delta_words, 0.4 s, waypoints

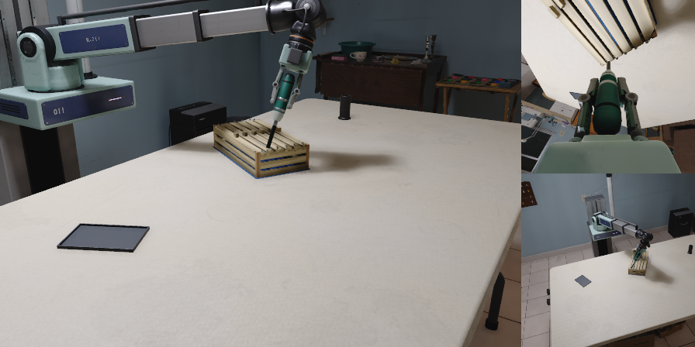R 53 258 1221, -31 92 -23, 94 27 -20, 30. Base. Camera 449, 0 35 94, 100 1 0

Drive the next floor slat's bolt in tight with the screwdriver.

R left 6 up 18 near 7 tipaway 6 ccw 1 tipright 8 close 29 B500500500
